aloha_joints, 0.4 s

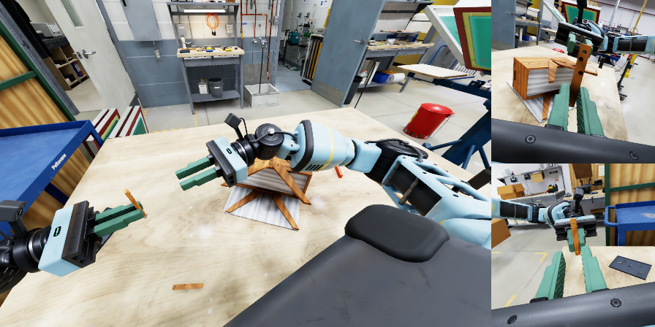R joints 92 52 -67 115 -34 34 -74, 455 -46 288, -1 100 -9, 100 2 8, 22. L joints 77 52 -58 113 -34 38 -77, 457 63 248, 0 -100 -1, -100 0 1, 11. Torso joints 392. Base. Head -30 42. Camera 192 -41 542, 64 -37 -67, -50 -87 0
[1.337, 0.901, -1.012, 1.968, -0.585, 0.659, -1.348, 0.10, 1.599, 0.912, -1.176, 2.007, -0.598, 0.597, -1.283, 0.20, 0.392, 0.000, 0.000, 0.000, -0.519, 0.739]

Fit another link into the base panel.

[1.344, 0.910, -1.016, 1.978, -0.560, 0.650, -1.366, 0.09, 1.572, 0.781, -1.201, 1.990, -0.597, 0.478, -1.246, 0.20, 0.393, 0.000, 0.000, 0.000, -0.519, 0.739]
